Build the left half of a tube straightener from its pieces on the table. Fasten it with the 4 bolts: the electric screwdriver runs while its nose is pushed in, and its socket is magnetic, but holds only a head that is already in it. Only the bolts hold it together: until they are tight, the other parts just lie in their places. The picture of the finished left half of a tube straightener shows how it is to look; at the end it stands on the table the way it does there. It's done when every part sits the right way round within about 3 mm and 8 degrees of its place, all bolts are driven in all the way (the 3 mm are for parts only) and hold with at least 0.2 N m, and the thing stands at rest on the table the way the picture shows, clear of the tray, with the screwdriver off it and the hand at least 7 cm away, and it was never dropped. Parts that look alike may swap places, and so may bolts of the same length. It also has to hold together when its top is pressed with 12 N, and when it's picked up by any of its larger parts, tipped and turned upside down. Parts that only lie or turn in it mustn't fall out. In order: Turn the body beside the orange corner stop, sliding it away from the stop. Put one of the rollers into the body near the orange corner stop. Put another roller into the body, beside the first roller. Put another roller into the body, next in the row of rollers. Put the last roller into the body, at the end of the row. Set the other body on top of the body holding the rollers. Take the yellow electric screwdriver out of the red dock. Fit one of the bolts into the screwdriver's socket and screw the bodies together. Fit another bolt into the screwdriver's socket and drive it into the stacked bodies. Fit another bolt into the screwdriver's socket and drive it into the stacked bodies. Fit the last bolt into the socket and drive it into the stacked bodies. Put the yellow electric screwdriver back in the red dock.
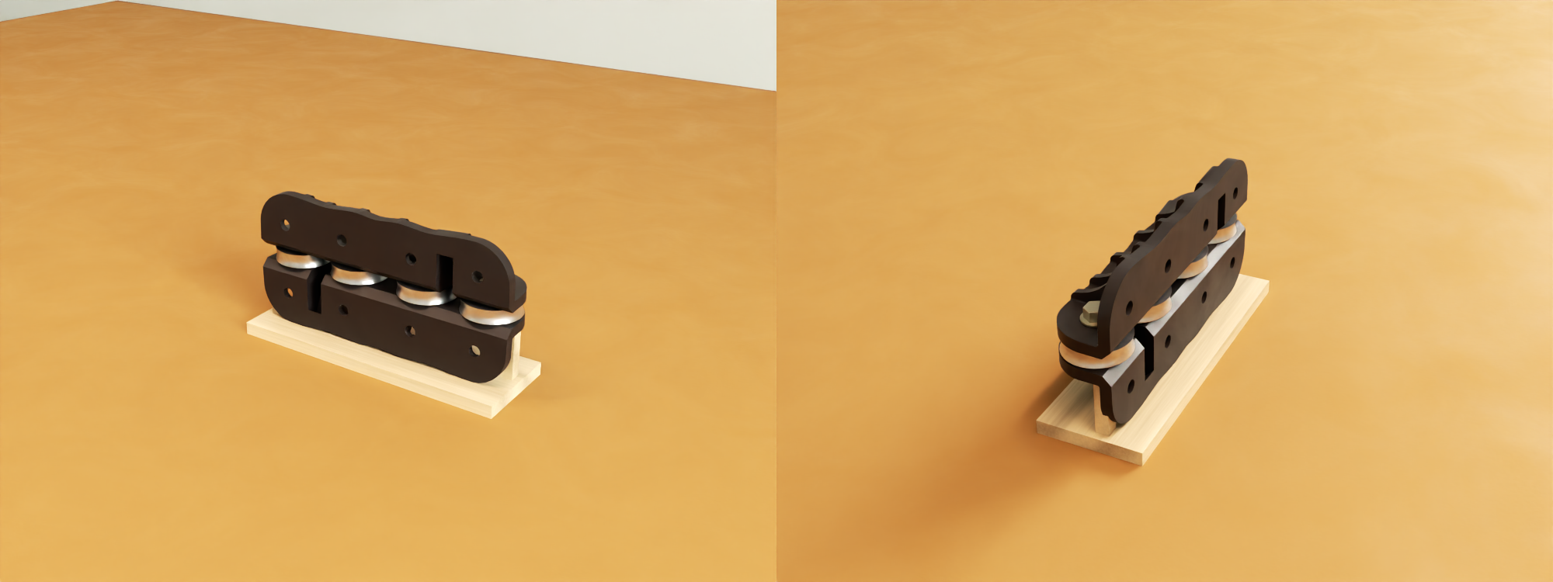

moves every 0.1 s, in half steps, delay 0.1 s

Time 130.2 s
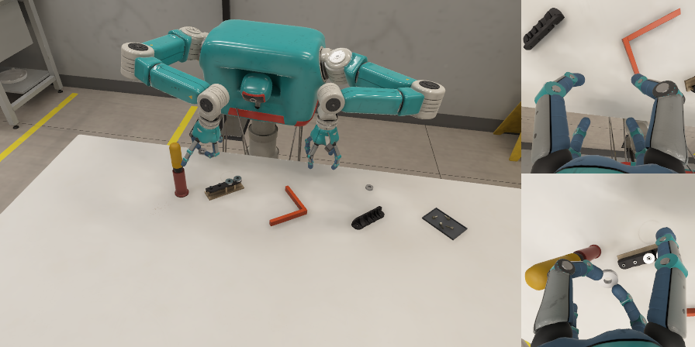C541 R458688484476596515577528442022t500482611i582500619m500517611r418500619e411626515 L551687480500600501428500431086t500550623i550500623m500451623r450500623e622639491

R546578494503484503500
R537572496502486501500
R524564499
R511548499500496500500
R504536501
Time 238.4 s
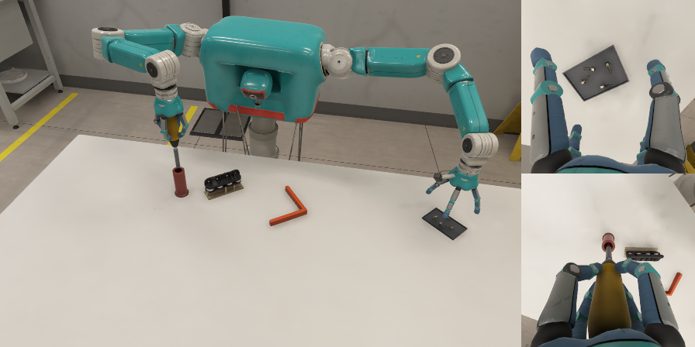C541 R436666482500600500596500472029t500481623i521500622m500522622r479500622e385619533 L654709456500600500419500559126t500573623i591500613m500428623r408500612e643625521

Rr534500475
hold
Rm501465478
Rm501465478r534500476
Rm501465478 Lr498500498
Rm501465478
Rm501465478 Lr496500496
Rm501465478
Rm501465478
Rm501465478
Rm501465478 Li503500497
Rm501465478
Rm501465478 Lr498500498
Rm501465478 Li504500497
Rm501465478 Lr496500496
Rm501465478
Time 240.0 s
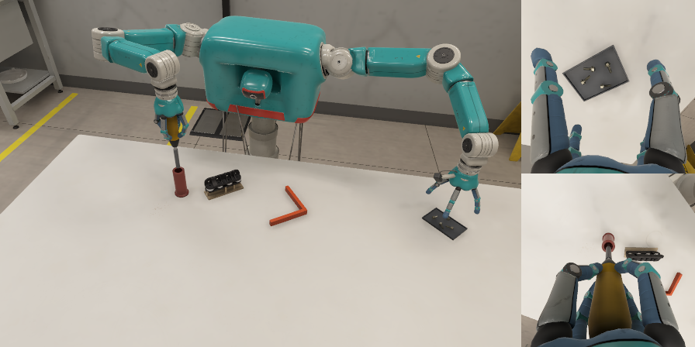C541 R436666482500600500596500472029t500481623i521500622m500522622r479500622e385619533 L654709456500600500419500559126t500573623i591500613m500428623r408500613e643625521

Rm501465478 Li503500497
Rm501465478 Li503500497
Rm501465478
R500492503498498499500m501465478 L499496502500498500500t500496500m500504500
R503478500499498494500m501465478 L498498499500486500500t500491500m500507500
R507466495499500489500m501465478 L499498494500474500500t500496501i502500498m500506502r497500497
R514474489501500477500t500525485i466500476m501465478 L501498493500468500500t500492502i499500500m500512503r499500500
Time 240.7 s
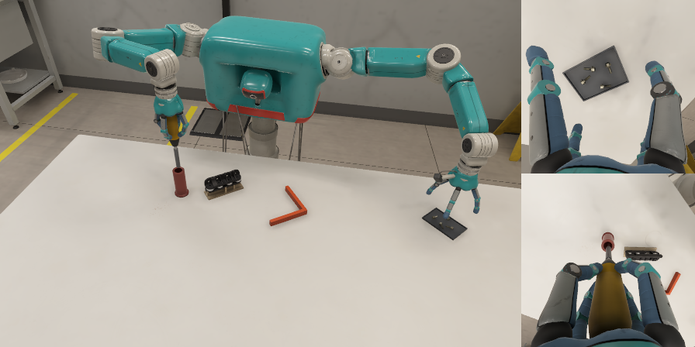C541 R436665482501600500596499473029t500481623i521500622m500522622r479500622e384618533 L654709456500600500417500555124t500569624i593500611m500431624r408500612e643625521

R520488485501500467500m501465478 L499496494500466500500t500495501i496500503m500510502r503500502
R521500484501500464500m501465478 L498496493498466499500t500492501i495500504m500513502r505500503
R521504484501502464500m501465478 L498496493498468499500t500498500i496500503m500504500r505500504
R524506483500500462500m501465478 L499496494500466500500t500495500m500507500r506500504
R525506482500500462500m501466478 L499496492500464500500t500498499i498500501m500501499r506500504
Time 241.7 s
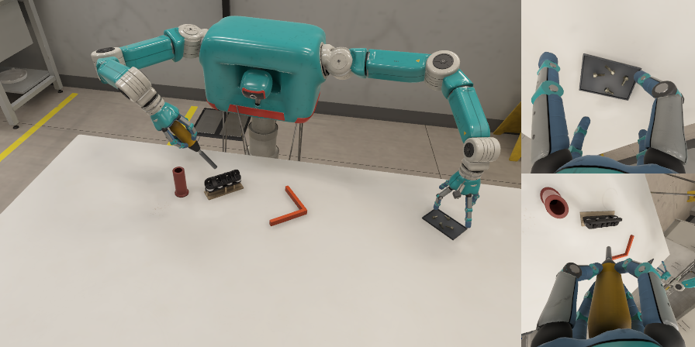C541 R449666473560580501577443472029t500481623i521500622m500522622r479500622e381636534 L653709450500600500401500487089t500553624i585500618m500451625r419500619e642629517

R524506483500500462500m501466478 L497498487500440500500t500489499m500511498r504500502
R524506483501500464500m501466478 L499502486500440500500t500488499m500512498r503500501
R520506485500500469500m501466478 L499508486498444499500t500490499i501500499m500511498r501500500
R512502492501500480500m501466478 L499522492498454499500t500490498m500511498r501500500
Rm501466478 L498532496500468500500m500508498
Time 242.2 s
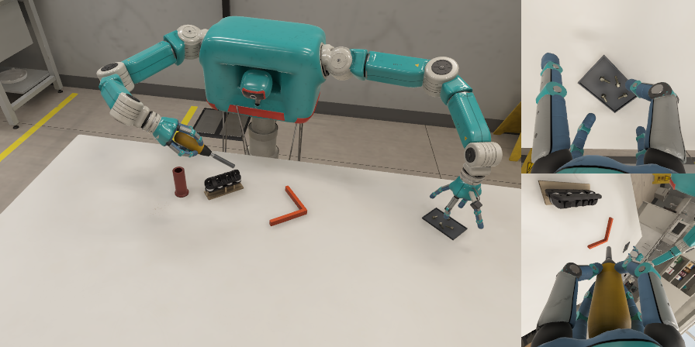C541 R456669468583556502554421471029t500481623i521500622m500522622r479500622e384649533 L652710446500600500423500437060t500539623i583500619m500465622r424500622e640633514

Rm501466478 L501532498500484500500t500495498i498500501m500505498
Rm501466478 L500526500i497500502
Rm501466478 Lt500499499i496500502m500501499
Rm501466478 L500500503t500499499m500500499
Rm501466478 Lt500499498m500500498
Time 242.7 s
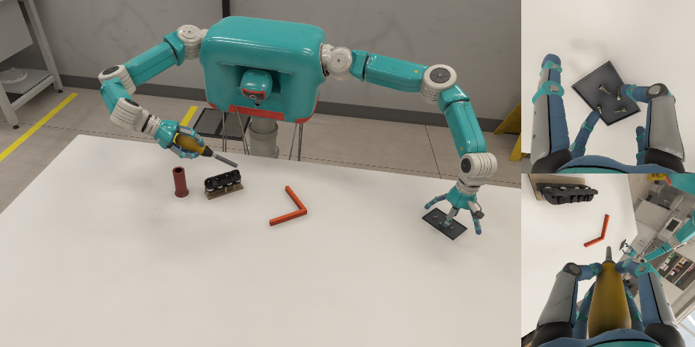C541 R456669467585553502551419471029t500481623i521500622m500522622r479500622e384651533 L652718445500600500433500426045t500531620i582500619m500473620r425500622e639637512

Rm501466478 Li498500501
Rm501466478 Li497500501m500500498
Rm501466478 Lt500499498m500501498
Rm501466478 Lm500501498
Rm501466478 Lt500499498i498500501
Rm501466478 Lt500498498m500503496
Rm501466478 Lt500493494m500509491
Rm501466478 Lt500491491m500508491
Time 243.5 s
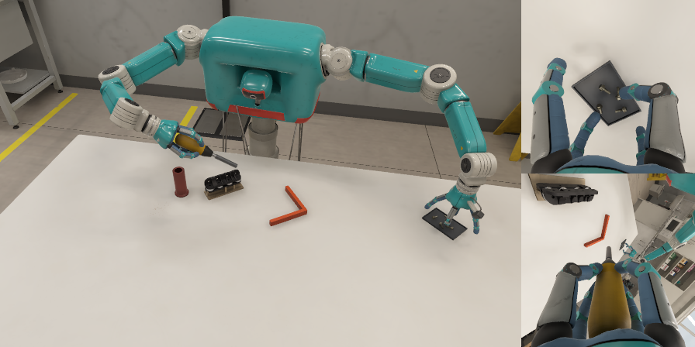C541 R456669467585553502551419471029t500481623i521500622m500522622r479500622e384651533 L652718446500600500433500426039t500528616i576500622m500476614r425500622e639637512

Rm501466478 Lt500493493m500505494
Rm501466478 Lt500495496m500503498
Rm501466478 Lt500493499m500506499
Rm501466478 Lm500506500
Rm501466478 Lt500496500
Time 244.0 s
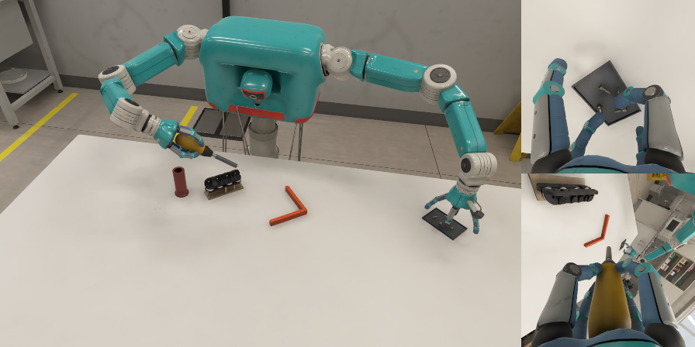C541 R456669467585553502551419471029t500481623i521500622m500522622r479500622e384651533 L652718446500600500433500426018t500517608i575500622m500485607r425500622e639637512

Rm501466478 Lt500498500m500503500
Rm501466478 Lt500498500m500503500
Rm501466478 Lt500497500m500503500
Rm501466478 Lm500503500
Rm501466478 Lt500497500m500503499
Rm501466478 Lt500497500m500503499
Rm501466478
Rm501466478 Lt500503503i521500486m500495504r483500490
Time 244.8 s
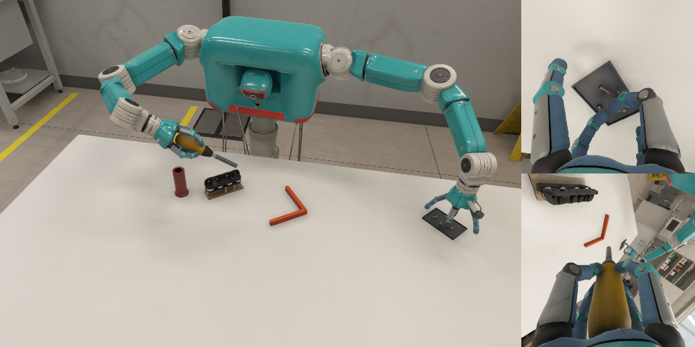C541 R456669467585553502551419471029t500481623i521500622m500522622r479500622e384651533 L652718446500600500433500426004t500510608i575500622m500493606r425500622e639637512

Rm501466478 Lm500494505r479500487
Rm502466478 Lr485500490
Rm502466478 Lr491500493
Rm502466478
Rm502466478
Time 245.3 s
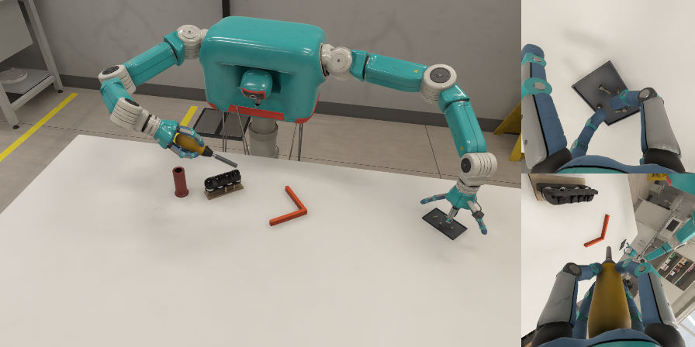C541 R456669467585553502551419471029t500481623i521500622m500522622r479500622e384651533 L652718446500600500433500426012t500513611i595500609m500487611r405500610e639637512

Rm502466478
Rm502466478
Rm502466478
Rm502466478
Rm502466478
Rm502466478
Rm502466478
Rm502466478 L502498501
Rm502466478 L502502501500498500500
Rm502466478 L500506500
Rm502466478 L500508500500498500500
Rm502466478 L500506500500498500500
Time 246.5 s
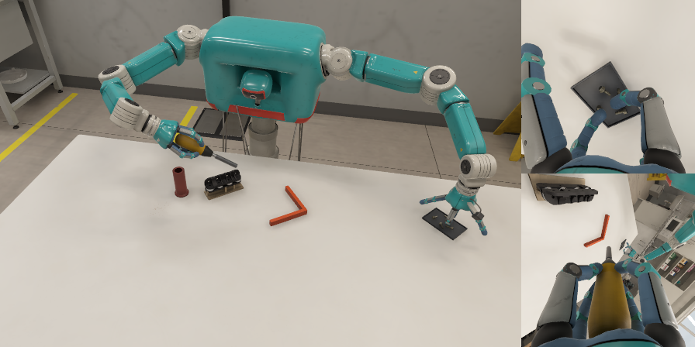C541 R456669467585553502551419471029t500481623i521500622m500522622r479500622e384651533 L652719445500600500433500425012t500513611i596500608m500487611r404500609e639638511

Rm502466478 L502506501500498500500
Rm502466478 L503508500500496500500
Rm502466478 L503508500
Rm502466478 L501508498
Rm502466478 L500506500500498500500
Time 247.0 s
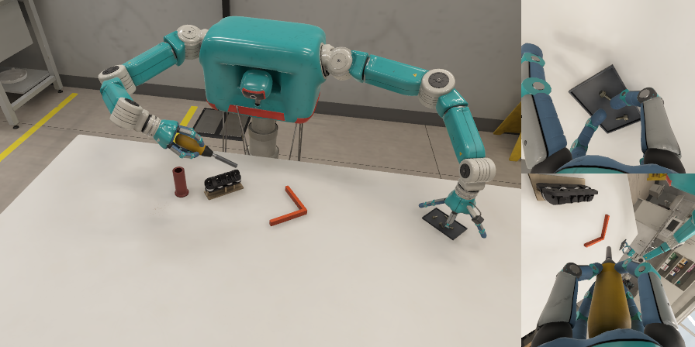C541 R456669467585553502551419471029t500481623i521500622m500522622r479500622e384651533 L652722445500600501435500424012t500513611i596500608m500487611r404500609e639640510

Rm502466478 L502506501
Rm502466478 L502508501499496502500
Rm502466478 L502508501
Rm502466478 L502508501498498499500
Rm502466478 L502508501
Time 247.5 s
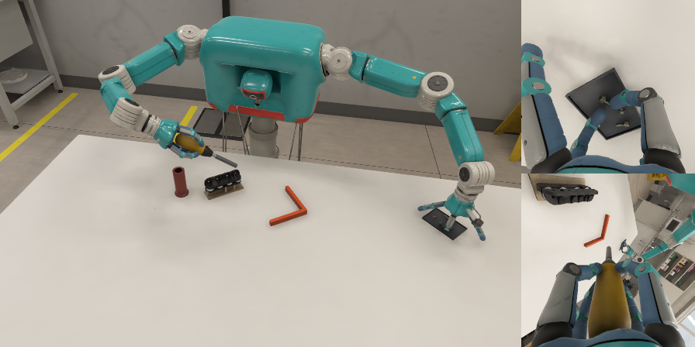C541 R456669467585553502551419471029t500481623i521500622m500522622r479500622e384651533 L653725445499600500437500422012t500513611i596500608m500487611r404500609e638642509

Rm502466478 L500508503
Rm502466478 L502506501
Rm502466478 L500506500
Rm502466478 L499504502
Rm502466478 L500502503
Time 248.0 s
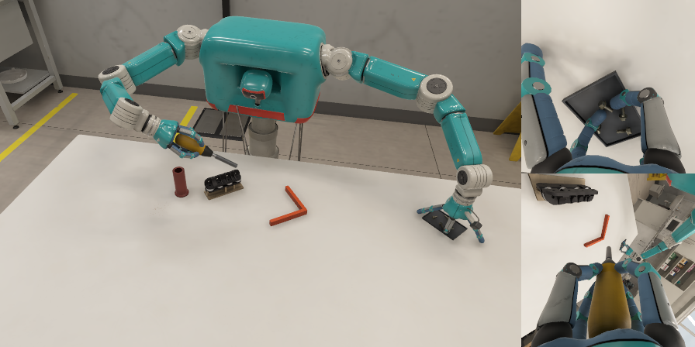C541 R456669467585553502551419471029t500481623i521500622m500522622r479500622e384651533 L652728444500600500437500422012t500513611i596500608m500487611r404500609e638644509

Rm502466478 L502498501
Rm502466478
Rm502466478 Lt500500501m500499501
Rm502466478 L500496503
Rm502466478
Rm502466478 Lm500499501
Rm502466478
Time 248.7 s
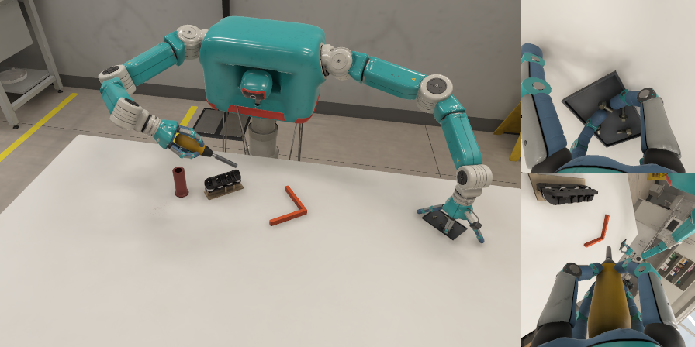C541 R456669467585553502551419471029t500481623i521500622m500522622r479500622e384651533 L653728445500600500437500422012t500513611i596500608m500487611r404500609e638644509

Rm502466478
Rm502466478 L500500503t500501500
Rm502466478 Lt500495500m500505500
Rm502466478
Rm502466478 Lm500505500
Rm502466478 L500500500t500495500m500505500
Rm502466478 Lt500495500m500505500
Rm502466478 Lt500499499m500502498
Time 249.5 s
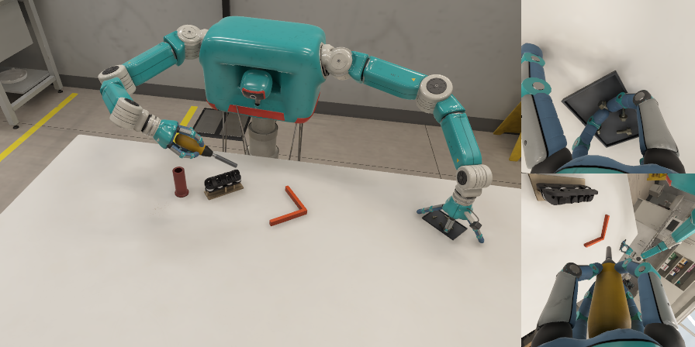C541 R456669467585553502551419471029t500481623i521500622m500522622r479500622e384651533 L653728445500600500438500422001t500507611i596500608m500492611r404500609e638644509

R502496501m502466478 Lt500497497i499500501m500506495r503500502
Ri465500475m502466478 Lt500495494i497500503m500510491r505500504
Rm502466478 Lt500494495i495500504r505500504
Rm502466478 L500494503i495500504m500510493r505500504
Rm502466478 L500488503i495500504r505500504
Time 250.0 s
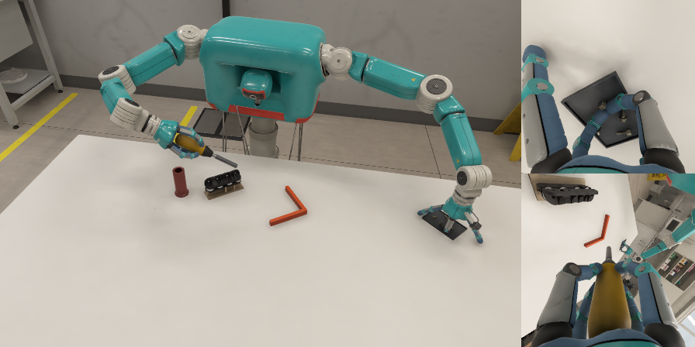C541 R456669467585553502551419471029t500481623i521500622m500522622r479500622e384651533 L653728445500600500437500422000t500506609i593500611m500493610r408500612e637644509

Rm502466478 L502480501i495500504r505500504
Rm502466478 L500474500i494500504r506500504
Rm502466478 L500472500i494500504r506500504
Rm502466478 L502476501i494500504r506500504
Rm502466478 L500484503i494500503r506500503
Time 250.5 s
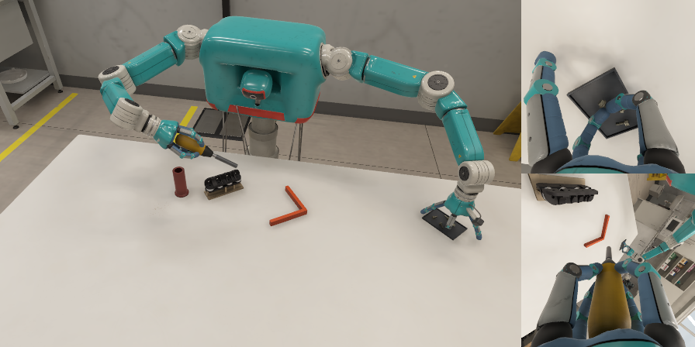C541 R456669467585553502551419471029t500481623i521500622m500522622r479500622e384651533 L653724445500600500437500422000t500506610i585500617m500494610r416500618e638642510

Rm502466478 Li494500503r504500502
Rm502466478 Li494500503
Rm502466478 Li495500502r503500501
Rm502466478 Li496500502
Rm502466478 Lr503500501
Rm502466478 Lr502500501
Rm502466478
Rm502466478
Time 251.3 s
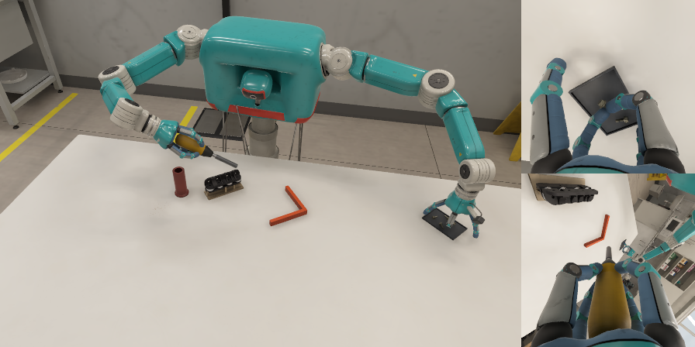C541 R456669467585553502551419471029t500481623i521500622m500522622r479500622e384651533 L653723445500600500437500422000t500506610i576500622m500494610r424500622e639641510

Rm502466478
Rm502466478
Rm502466478
Rm502466478
Rm502466478
Rm502466478
Rm502466478
Rm502466478
Rm502466478
Rm502466478
Rm502466478
Rm502466478
Rm502466478
Rm502466478
Rm502466478
Rm502466478
Rm502466478
Rm502466478
Rm502466478
Rm502466478
Rm502466478
Rm502466478r534499476
Ri465499475m502466478r534499476
Ri465499475m502466478r534499476 Lm500510492
Ri465499475m502466478r534499476
Ri465499475m502466478r534499476
Ri465499475m502466478r534499476
Ri465499475m502466478r534499476
Ri465499475m502466478r534499476
Ri465499475m502466478r534499476 L500484500t500496497m500508494
Ri465499475m502466478r534499476 L497464500500502500500t500497498m500507495
Ri465499475m502466478r534499476 L477452502500516500500t500498499m500506496
Ri465499475m502466478r534499476 L444454506500536500500m500505497
Ri465499475m502466478r534499476 L416462508500552500500t500498499i501500500m500504497r499500499
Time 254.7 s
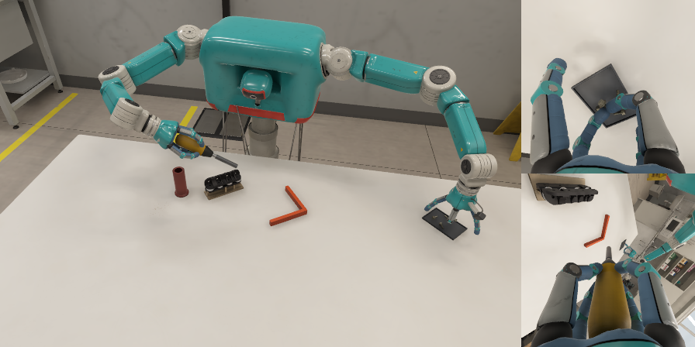C541 R456669467585553502551419471029t500481623i521500622m500522622r479500622e384651533 L651717445500600500434500425000t500506610i575500622m500494610r425500622e639637511

Ri465499475m502466478r534499476 L404470510502560501500t500499499i503500499r497500499
Ri465499475m502466478r534499476 L400472509502564501500i504500498r496500498
Ri465499475m502466478r534499476 L400474509500564500500i504500498m500503497r496500498
Ri465499475m502466478r534499476 L399474510500564500500i504500498m500503498r496500498
Ri465499475m502466478r534499476 L397474512500564503500t500499500
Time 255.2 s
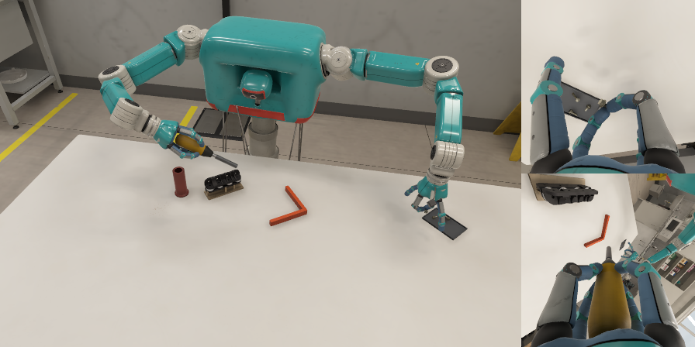C541 R456669467585553502551419471029t500481623i521500622m500522622r479500622e384651533 L625710447501600500404501471000t500507610i579500620m500494610r421500620e640631513

Ri465499475m502466478r534499476 L397474512500564503500i503500498r497500498
Ri465499475m503466478r534499476 L399476510500564500500r498500499
Ri465499475m503466478r534499476 L397476509500564500500t500498499i502500499r498500499
Ri465499475m503466478r534499476 L399476510502564501500
Ri465499475m503466478r534499476 L401476510502562501500
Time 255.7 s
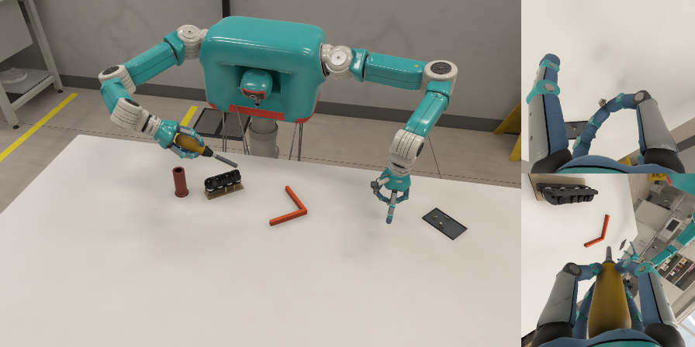C541 R456669467585553502551419471029t500481623i521500622m500522622r479500622e384651533 L597704449500600500405500531000t500507611i583500618m500494610r417500618e637633508

Ri465499475m503466478r534499476 L401476510500562500500i501500500e467514455
Ri465499475m503466478r534499476 L399476510499564502500r499500499
Ri465499475m503466478r534499476 L399476510500564500500
Ri465499475m503466478r534499476 L399476510500562500500i502500499
Ri465499475m503466478r534499476 L399474510500562500500i503500498
